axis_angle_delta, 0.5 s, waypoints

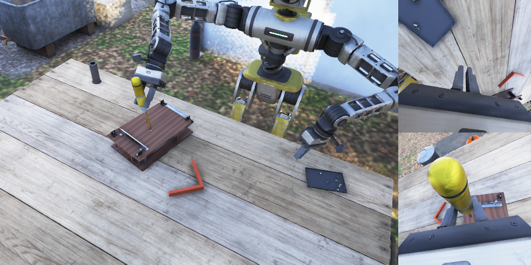R 613 -327 258, 73 3 -68, -9 -99 -14, 33. L 432 237 108, 17 -28 -94, 78 -55 31, 7. Base. Camera 1273 182 921, -66 -28 -70, -44 90 6

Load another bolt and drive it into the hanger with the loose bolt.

right position: 3.6 -10.6 -0.6; rotation: -0.49 -0.12 -0.86 17.0; gripper: 2.4
left position: -1.0 7.4 -1.8; rotation: 0.07 0.32 0.95 46.0; gripper: 0.9
base: 0.0 0.0 0.0
